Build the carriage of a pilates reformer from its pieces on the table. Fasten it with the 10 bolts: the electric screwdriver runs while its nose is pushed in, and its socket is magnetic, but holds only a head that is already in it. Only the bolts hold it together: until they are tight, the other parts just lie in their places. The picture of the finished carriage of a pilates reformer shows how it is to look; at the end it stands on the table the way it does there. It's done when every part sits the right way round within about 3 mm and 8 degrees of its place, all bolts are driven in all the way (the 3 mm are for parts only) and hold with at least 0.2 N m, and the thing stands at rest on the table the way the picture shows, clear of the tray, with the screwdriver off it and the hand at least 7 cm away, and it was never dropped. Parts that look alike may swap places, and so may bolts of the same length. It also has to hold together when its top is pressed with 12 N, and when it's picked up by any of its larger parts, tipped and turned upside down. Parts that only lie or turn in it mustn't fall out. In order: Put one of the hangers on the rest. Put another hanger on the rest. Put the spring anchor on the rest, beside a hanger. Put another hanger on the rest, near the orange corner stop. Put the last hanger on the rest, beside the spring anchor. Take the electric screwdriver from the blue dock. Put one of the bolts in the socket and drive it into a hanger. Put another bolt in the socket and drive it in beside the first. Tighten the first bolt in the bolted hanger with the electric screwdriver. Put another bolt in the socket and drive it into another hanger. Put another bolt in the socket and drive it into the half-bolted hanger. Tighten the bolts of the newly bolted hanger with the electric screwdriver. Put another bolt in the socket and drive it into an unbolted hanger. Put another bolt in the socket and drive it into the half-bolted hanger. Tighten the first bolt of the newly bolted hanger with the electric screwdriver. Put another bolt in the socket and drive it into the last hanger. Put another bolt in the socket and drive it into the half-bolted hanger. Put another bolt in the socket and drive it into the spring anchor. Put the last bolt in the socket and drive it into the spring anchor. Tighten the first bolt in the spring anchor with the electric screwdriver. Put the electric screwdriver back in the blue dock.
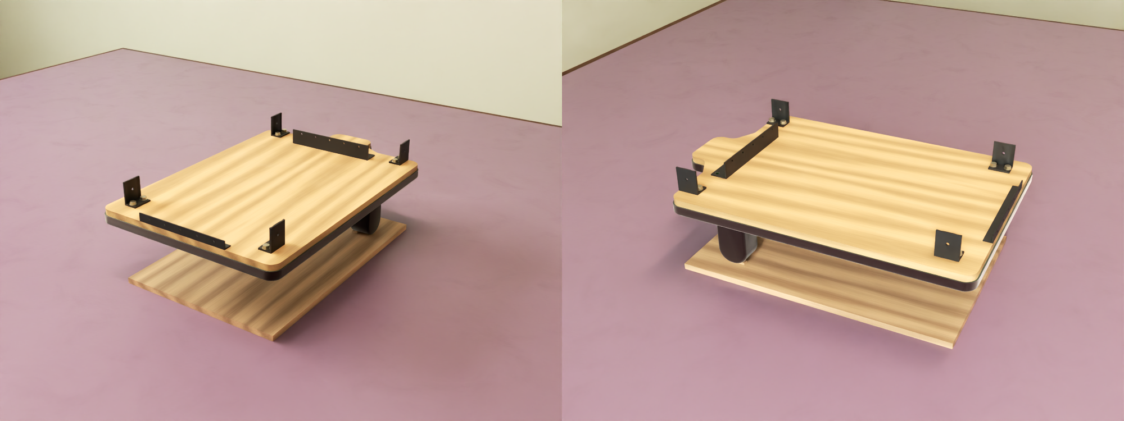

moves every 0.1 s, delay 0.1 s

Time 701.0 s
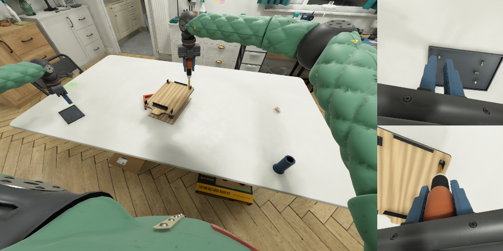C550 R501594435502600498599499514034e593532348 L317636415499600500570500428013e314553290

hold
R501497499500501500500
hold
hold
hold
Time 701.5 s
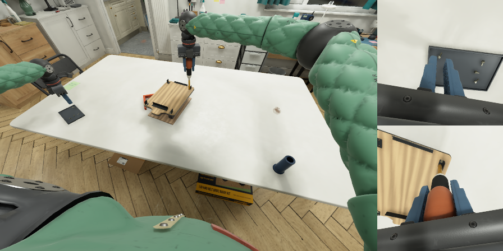C550 R501594435502600497599499511034e593532348 L317636415499600500570500428013e314553290

hold
R501500498
R501506499
R502507499
R502499499500501499500
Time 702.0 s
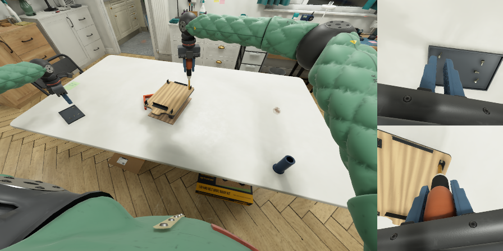C550 R501595435502600498599499511034e593532348 L317636415499600500570500428013e314553290

R501494499
R501496499501502499500
R502497499501503499500
R502497499501503500500
R502497499501503500500
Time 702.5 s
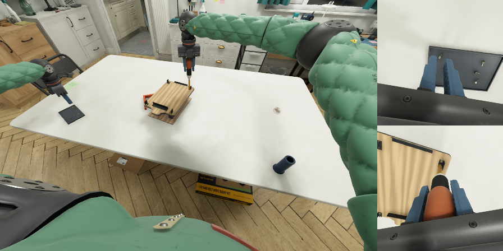C550 R501594435502600497600498508034e593532348 L317636415499600500570500428013e314553290

R501497499501504499500
hold
R501497499501502499500
hold
hold
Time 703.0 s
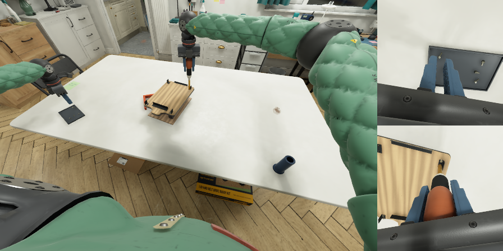C550 R501594435502600497600498503034e593532348 L317636415499600500570500428013e314553290

hold
hold
hold
R501500499
R501507498
